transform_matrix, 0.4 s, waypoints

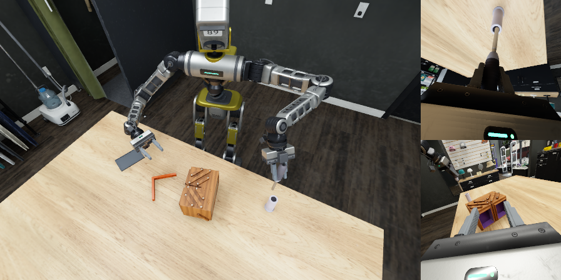R 510 -176 224, 50 86 -9, 87 -50 0, 56. L 530 380 275, 49 27 -83, -48 88 0, 29. Base. Camera 969 240 1000, -60 -18 -78, -25 97 -3
right matrix: 0.042 0.866 0.499 0.510 0.076 -0.500 0.862 -0.176 0.996 0.001 -0.087 0.224; gripper: 0.056
left matrix: -0.732 -0.477 0.486 0.530 -0.395 0.879 0.268 0.380 -0.555 0.004 -0.832 0.275; gripper: 0.029
base: 0.000 0.000 0.000

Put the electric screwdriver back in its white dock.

right matrix: 0.043 0.866 0.498 0.510 0.075 -0.500 0.863 -0.176 0.996 0.000 -0.087 0.223
left matrix: -0.730 -0.482 0.485 0.529 -0.400 0.876 0.269 0.383 -0.555 0.002 -0.832 0.263; gripper: 0.020
